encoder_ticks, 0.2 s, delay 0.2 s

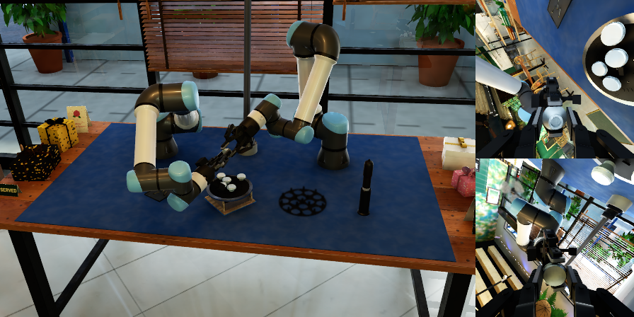R joints 16 52 62 5 49 -42, 454 -6 988, -86 44 25, -51 -72 -47, 36. L joints 33 7 140 212 87 -117, 422 9 999, 72 -54 -44, -6 58 -81, 35. Camera 2000 385 1867, -85 -19 -49, -19 98 -4
2225,2645,2749,2104,2602,1569,36,2424,2131,3644,4461,3034,717,35

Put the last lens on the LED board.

2225,2645,2749,2104,2603,1569,20,2424,2131,3644,4461,3034,717,48
